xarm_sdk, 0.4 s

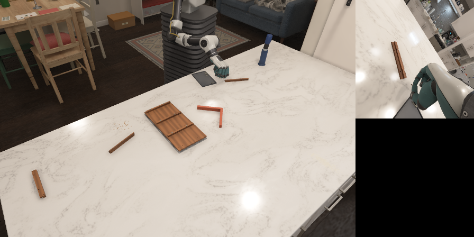R 557 -481 29, 12 -22 -97, 99 -2 13, 0, tips 17 39 106, 19 53 108, 7 44 71, -10 41 64, -21 39 57. Base. Camera 1121 -1612 832, -46 58 -67, 79 61 -1
arm.set_servo_cartesian([556.6, -481.2, 28.5, 172.3, 12.3, 87.1])
arm.set_gripper_position(0)
arm.move_thumb(17.4, 39.4, 106.3)
arm.move_index(18.9, 52.7, 108.1)
arm.move_middle(6.6, 43.6, 71.4)
arm.move_ring(-9.7, 40.6, 63.6)
arm.move_little(-21.4, 39.4, 57.3)
base.move(0.0, 0.0, 0.0)

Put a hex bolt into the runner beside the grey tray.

arm.set_servo_cartesian([589.5, -448.6, 32.4, 174.8, 18.9, 103.6])
arm.move_thumb(17.4, 39.6, 106.5)
arm.move_index(18.9, 51.8, 107.0)
arm.move_middle(6.5, 43.8, 71.1)
arm.move_ring(-9.9, 40.5, 62.9)
arm.move_little(-21.4, 39.4, 58.3)
